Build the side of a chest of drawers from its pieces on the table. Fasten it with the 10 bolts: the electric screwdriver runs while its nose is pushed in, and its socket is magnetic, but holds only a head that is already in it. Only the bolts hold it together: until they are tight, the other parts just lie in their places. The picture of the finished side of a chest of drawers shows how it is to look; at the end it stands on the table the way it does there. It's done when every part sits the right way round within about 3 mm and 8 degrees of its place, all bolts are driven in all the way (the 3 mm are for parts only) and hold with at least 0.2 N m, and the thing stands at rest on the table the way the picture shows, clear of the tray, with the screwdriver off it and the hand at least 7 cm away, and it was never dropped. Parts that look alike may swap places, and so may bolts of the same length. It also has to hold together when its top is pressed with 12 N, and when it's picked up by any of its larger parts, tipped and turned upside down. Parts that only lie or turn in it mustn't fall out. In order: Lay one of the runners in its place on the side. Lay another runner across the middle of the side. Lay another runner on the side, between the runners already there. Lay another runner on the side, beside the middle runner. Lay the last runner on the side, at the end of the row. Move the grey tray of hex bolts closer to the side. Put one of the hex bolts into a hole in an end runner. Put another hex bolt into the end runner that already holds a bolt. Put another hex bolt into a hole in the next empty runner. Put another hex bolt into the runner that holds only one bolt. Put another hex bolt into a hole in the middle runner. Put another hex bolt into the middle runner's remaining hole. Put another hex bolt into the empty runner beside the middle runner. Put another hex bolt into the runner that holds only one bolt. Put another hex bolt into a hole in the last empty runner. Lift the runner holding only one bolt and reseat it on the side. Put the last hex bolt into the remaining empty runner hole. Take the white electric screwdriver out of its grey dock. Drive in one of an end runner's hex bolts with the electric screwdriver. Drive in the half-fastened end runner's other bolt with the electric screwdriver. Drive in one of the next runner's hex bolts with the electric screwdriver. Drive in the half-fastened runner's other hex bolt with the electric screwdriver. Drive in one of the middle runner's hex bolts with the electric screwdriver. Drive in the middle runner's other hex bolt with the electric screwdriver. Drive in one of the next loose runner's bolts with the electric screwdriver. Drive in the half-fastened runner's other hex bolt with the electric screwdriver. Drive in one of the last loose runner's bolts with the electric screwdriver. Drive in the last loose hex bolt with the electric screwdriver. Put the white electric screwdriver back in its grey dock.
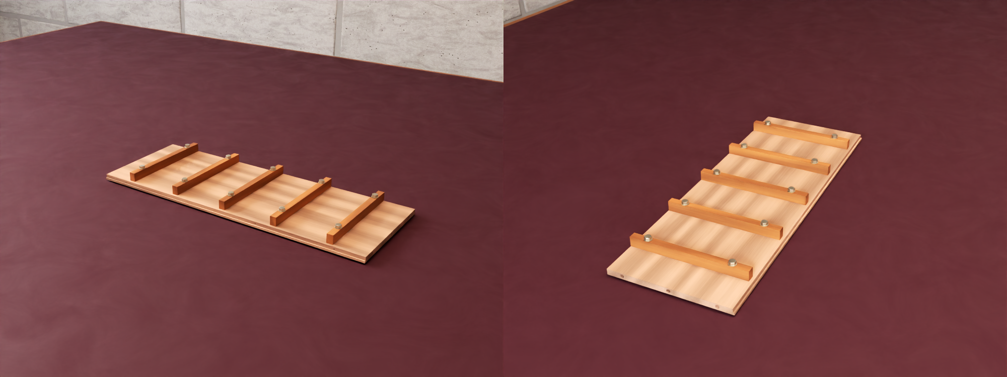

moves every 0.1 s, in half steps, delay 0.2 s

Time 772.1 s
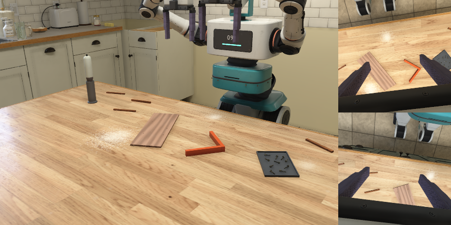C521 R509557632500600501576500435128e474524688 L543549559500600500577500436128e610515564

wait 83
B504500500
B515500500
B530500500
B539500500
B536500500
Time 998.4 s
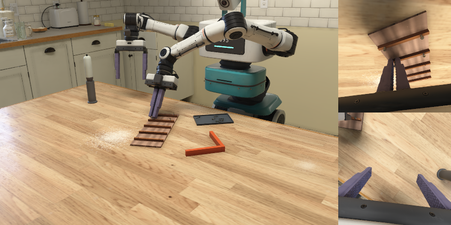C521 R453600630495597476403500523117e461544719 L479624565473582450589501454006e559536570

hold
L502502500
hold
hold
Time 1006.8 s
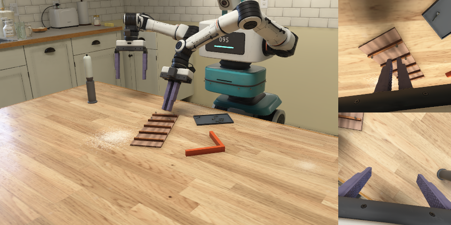C521 R453600630495597476403500523117e461544719 L495618569469585457580500441015e572526561

L588512506506526496500
L572516504504522496506
L554522501502516496500
L532524503502510498500
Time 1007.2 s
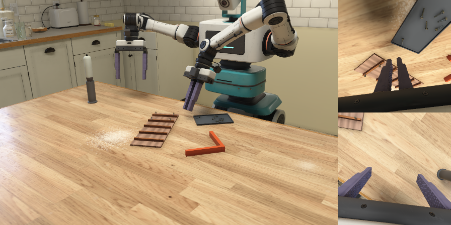C521 R453600630495597476403500523117e461544719 L516620571463587468565500424011e591522550

L516520500
L506514500
L502510502
hold
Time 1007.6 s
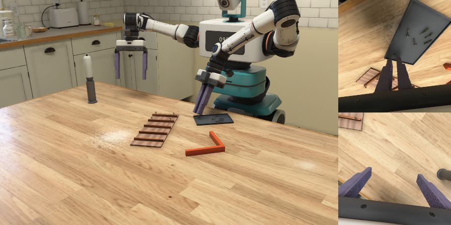C521 R453600630495597476403500523117e461544719 L524624571462588473559500419011e597524545

hold
hold
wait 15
L500500500500504500500
L500502500500510500500
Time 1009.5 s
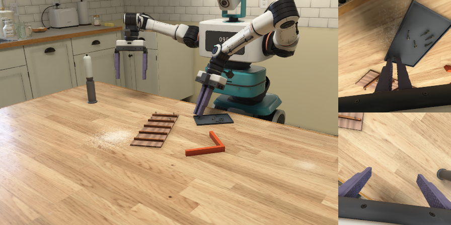C521 R453600630495597476403500523117e461544719 L524625571462588473559500419011e596525545

L500502498500514500500
L500502498500514500500
L500502500500512500500
L500504500
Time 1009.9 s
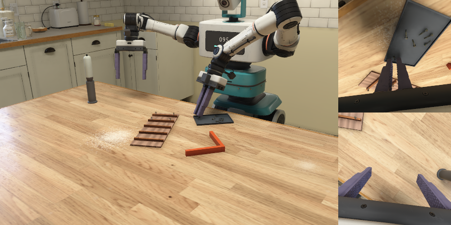C521 R453600630495597476403500523117e461544719 L524626571460588476552500415011e598525544

L500506500500502500500
L498506500500502500500
L500506500
L500506500500502500500
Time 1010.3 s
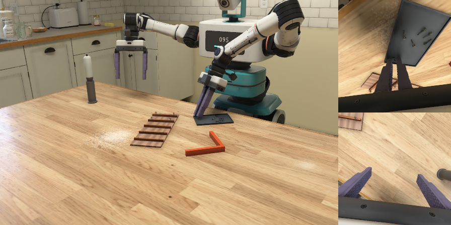C521 R453600630495597476403500523117e461544719 L524627571459588477548500412011e600526543

hold
hold
L500500500500500500495
hold
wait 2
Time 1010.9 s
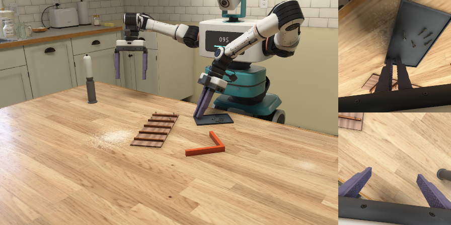C521 R453600630495597476403500523117e461544719 L524628571459588478547500412011e600527543

hold
hold
hold
L500502500500500500497
L500502500500500500505
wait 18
L500500500
L500496500
L500490500
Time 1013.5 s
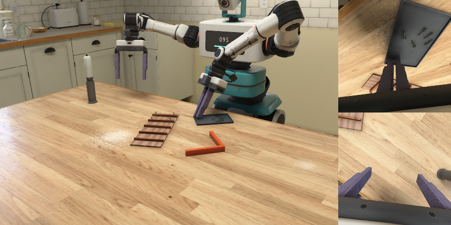C521 R453600630495597476403500523117e461544719 L524628571458588478547500412006e600527543

L500480500500498500500
L498476498502492500500
L494474496504484502500
L492476494506474506500
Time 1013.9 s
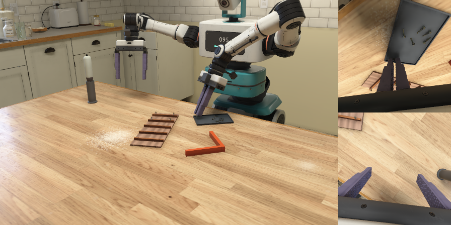C521 R453600630495597476403500523117e461544719 L524625571459588477548500412006e601525544

L488482492510464508500e492492508
L486488490512454510500
L484494488512446514500
L482498486514444516500
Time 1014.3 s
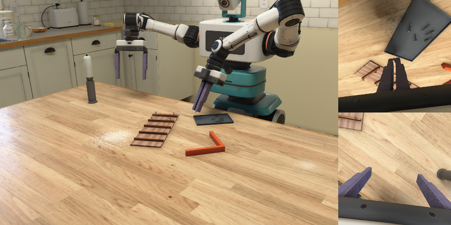C521 R453600630495597476403500523117e461544719 L522620569460588474567508426006e600523545

L482500486513442518500
L482500486513442518500
L482498486511442520500e474506509
L482498486511442522500
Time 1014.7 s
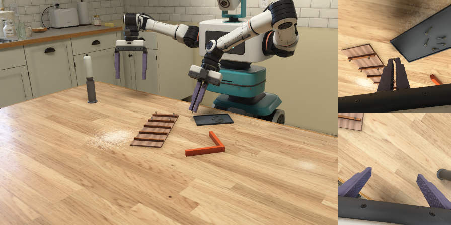C521 R453600630495597476403500523117e461544719 L519619566463586466590524463006e595525545

L482498486511444522500
L482498488511444524500
L482498488511444526500
L482498488511444526500
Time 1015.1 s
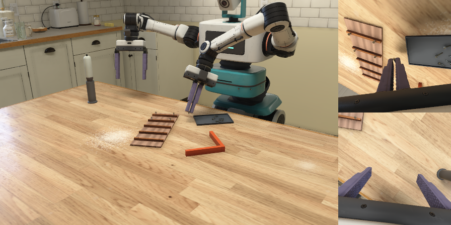C521 R453600630495597476403500523117e461545719 L515619563466584458591541507006e590528547

L482500486509446528500e476510509
L482500486509446528500
L482498486509446530500
L482498488509446532500
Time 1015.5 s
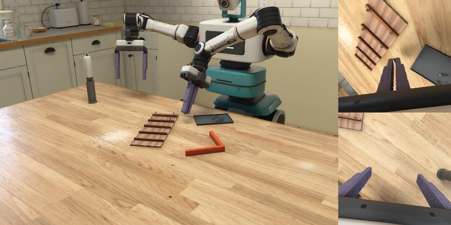C521 R453600630495597476403500523117e461545719 L511619559468580450569556546006e584531548

L484498488507448532500
L482498486507448534500
L482498486507448536500
L482498488507450536500
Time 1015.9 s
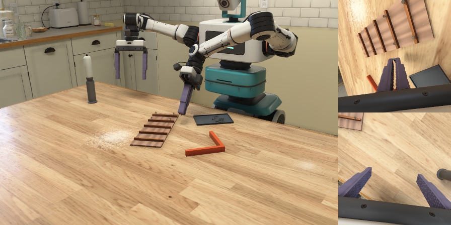C521 R453600630495597476403500523117e461545719 L507618556471577443529564571006e579535550

L482498488507450536500
L482498486505450538500e480516509
L482500486505452540500
L482500486505454540500
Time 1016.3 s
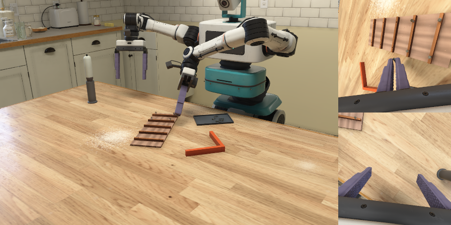C521 R453600630495597476403500523117e461545719 L503618553474573436481561577006e575540551

L482500488505454540500
L482498488505454542500
L482498486503454544500
L482498486503456544500
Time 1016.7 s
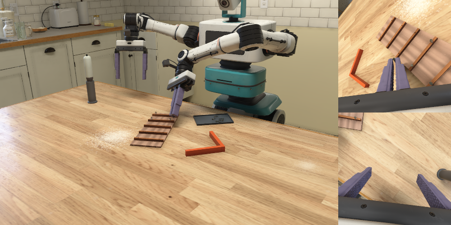C521 R453600630495597476403500523117e461544719 L500618550477567430438545564006e570545553

L482500488503460544500
L484504488501462540500
L488510490501468534500
L490514492501478528500
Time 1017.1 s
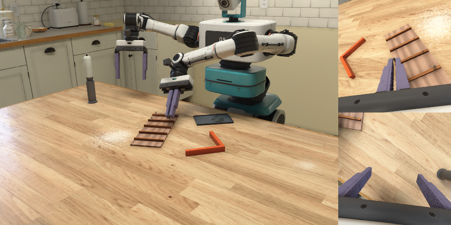C521 R453600630495597476403500523117e461544719 L496618547479562424410518539006e567551555

L494516494500486518500
L496518496500492510500
L498514500
L500510500
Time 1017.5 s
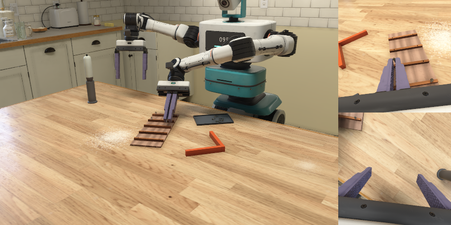C521 R453600630495597476403500523117e461544719 L494621545481558421403500524006e564556556

hold
hold
hold
hold
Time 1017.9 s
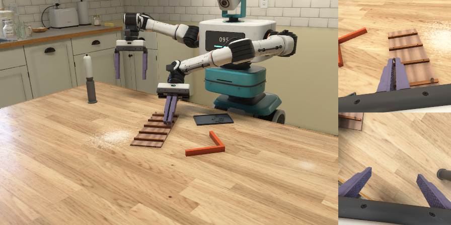C521 R453600630495597476403500523117e461544719 L494623545481558421403499523006e564558557

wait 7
L498500502504498506500
L498502504511500518500
L498504504513502522500e527496473
L500504500508500512500
L498504500
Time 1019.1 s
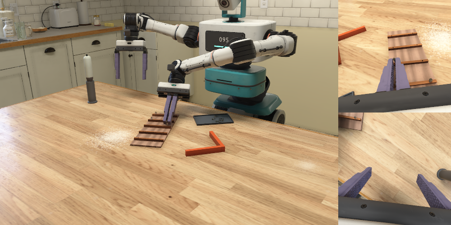C521 R453600630495597476403500523117e461544719 L494623546477560423403492523006e566558554

L498506500
L500506500
L502504500502502502500
hold
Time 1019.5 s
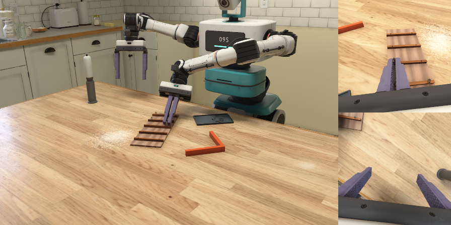C521 R453600630495597476403500523117e461544719 L493624546474561425404486522006e568558553

hold
L500504502500498498500
hold
hold
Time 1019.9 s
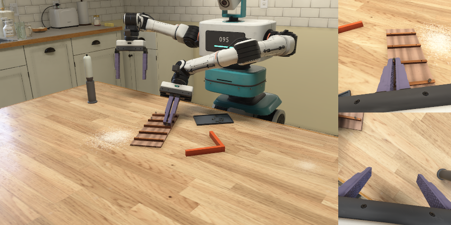C521 R453600630495597476403500523117e461544719 L493624546472561426404485523006e568558552

hold
hold
hold
L500506500
hold
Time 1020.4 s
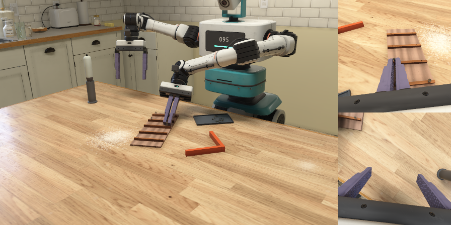C521 R453600630495597476403500523117e461544719 L493624546473561425404485522006e568558553

hold
hold
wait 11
L500500502
L500498500
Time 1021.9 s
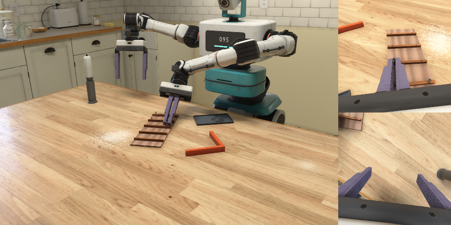C521 R453600630495597476403500523117e461544719 L493624546473561425404485523006e568558553

L498498500
hold
L500502500
L500504500
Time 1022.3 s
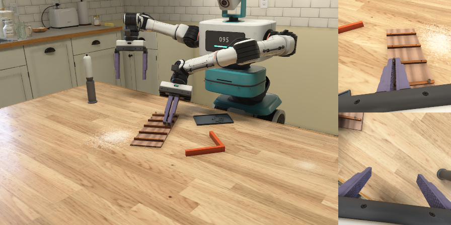C521 R453600630495597476403500523117e461544719 L493624546474561426404486522006e568558553

L500506500
L500506500
hold
hold
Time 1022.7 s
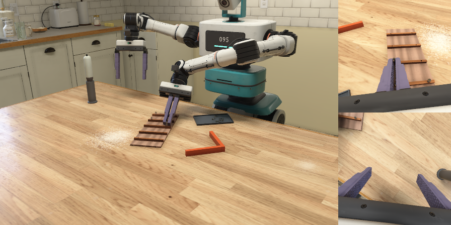C521 R453600630495597476403500523117e461544719 L493624546473561425404485522006e568558553

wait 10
L500502500
L500498500
hold
L500498498
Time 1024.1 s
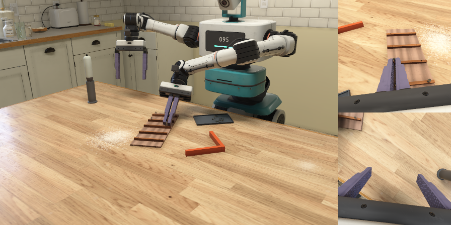C521 R453600630495597476403500523117e461544719 L493624546473561425404486523006e568558553

L500500498
L500504498
L500506500
L500506500
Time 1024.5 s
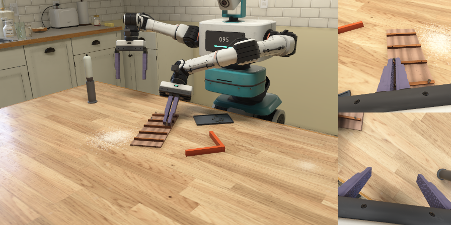C521 R453600630495597476403500523117e461544719 L493624546473561426404486523006e568558553

hold
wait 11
L500504500
L500500500
L500498500
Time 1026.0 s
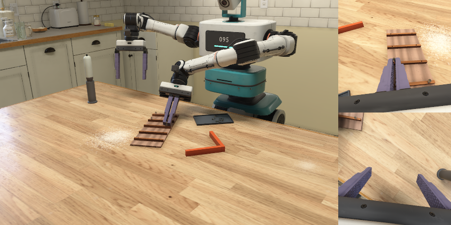C521 R453600630495597476403500523117e461544719 L493624545473561425404485523006e568558553

L500496500
L500498500
L500502500
L500506500
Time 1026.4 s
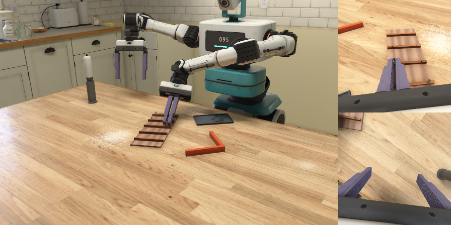C521 R453600630495597476403500523117e461544719 L493623545473561426404486523006e568558553

L500506502
L500506502
hold
hold
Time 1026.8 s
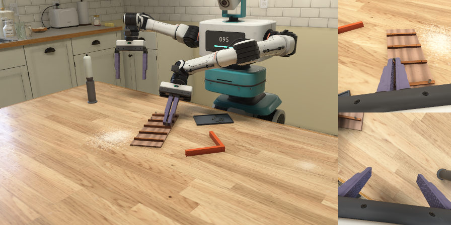C521 R453600630495597476403500523117e461544719 L493624545473561425404485522006e568558553

hold
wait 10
L500504502
L500500502
L502492502
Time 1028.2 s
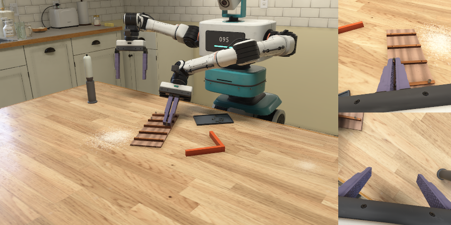C521 R453600630495597476403500523117e461544719 L493624545473560425404485522006e568558553

L502482502504502500500
L506476504508500498500
L516476510518498496500
L528480517528498495500
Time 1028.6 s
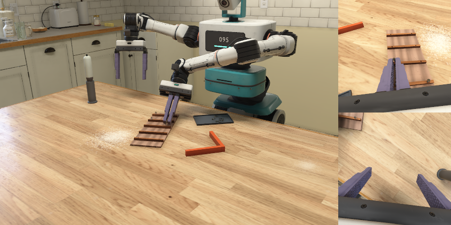C521 R453600630495597476403500523117e461544719 L493622546473562426404485523006e569557552

L539488523542498493500
L549498531552498489500
L555504536560498488500
L559508538564496486500
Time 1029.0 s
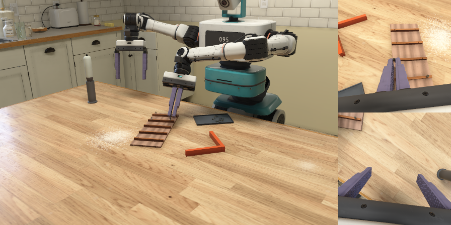C521 R453600630495597476403500523117e461544719 L499618550476577441403484518006e576554546

L561508540566496486500
L561508540566496486500
L561506540564496484500
L559508540562496484500
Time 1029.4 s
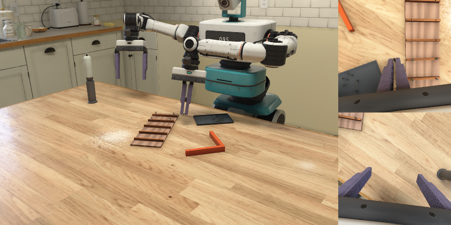C521 R453600630495597476403500523117e461544719 L512619558485597483401487509006e590559538

L551514535556496486500
L543518527546498487500
L531520521534498489500
L522522515522498493500
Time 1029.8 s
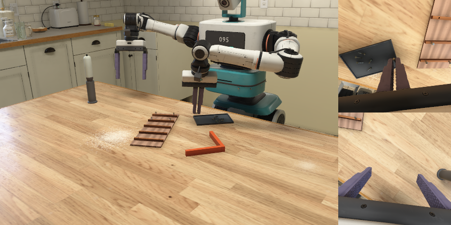C521 R453600630495597476403500523117e461544719 L525621567495596529400495502006e601568534

L512522506512500496500
L504518502
L500512502
hold
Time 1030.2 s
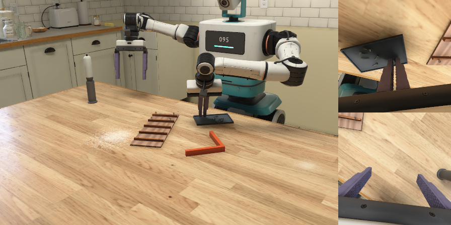C521 R453600630495597476403500523117e461544719 L530626571500588547400500501006e604574534

L500502500
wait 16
L500500500500500500514
L500500500500500500505
hold
hold
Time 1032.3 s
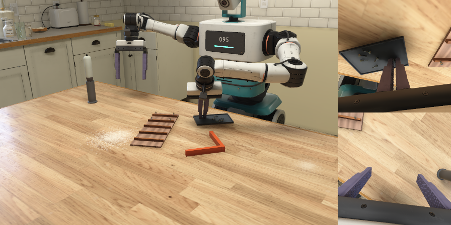C521 R453600630495597476403500523117e461544719 L530627571500588547400500501006e604574534

hold
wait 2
L500496500
L500492500
L502486500500504500500
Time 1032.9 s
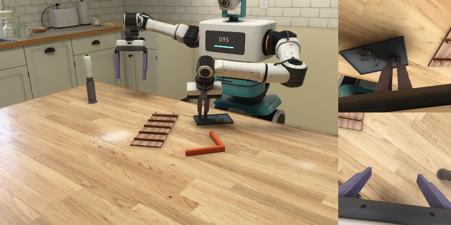C521 R453600630495597476403500523117e461544719 L530627571500588547400500501011e604574534

L504484500500510498500
L508482502500518496500
L512482504500526496500
L516486504500536496500
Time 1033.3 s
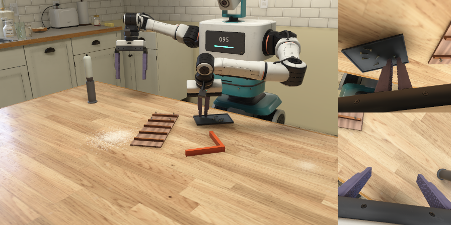C521 R453600630495597476403500523117e461544719 L531625571502588547400501504011e603573534

L522488505502544494500e460476509
L524492505506550490500e458464511
Re500498500 L526494505510552490500e456462515
L526492505512550490500e457466519
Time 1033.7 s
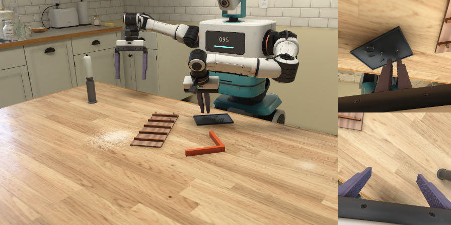C521 R453600630495597476403500523117e461545719 L534621572518588545405504530011e596570536

Re500492500 L526494505514550490500e455466521
L524502505516546490500e457474521
Re500508498 L520502505518540490500e461480521
L518504504516534492500e467484521
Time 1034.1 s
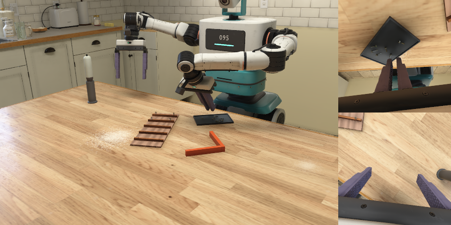C521 R453600630495597476403500523117e461543719 L540620573542581541425506565011e586562540

Re500504498 L514512502512526492500e474494517
L508514500508516494500
L506518500504508498500e490498508
Re500502500 L504518500
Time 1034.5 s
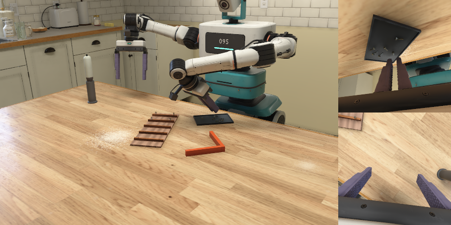C521 R452600630495597476403500523117e461545719 L544621574557573537445501583011e579559544

L500510500
hold
hold
hold
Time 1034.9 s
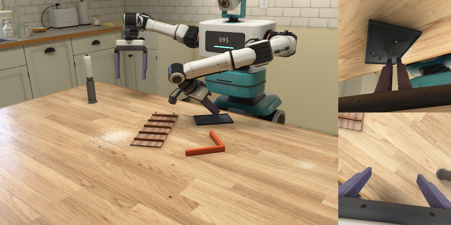C521 R453600630495597476403500523117e461544719 L545624574559572536448500585011e577558545

hold
hold
hold
hold
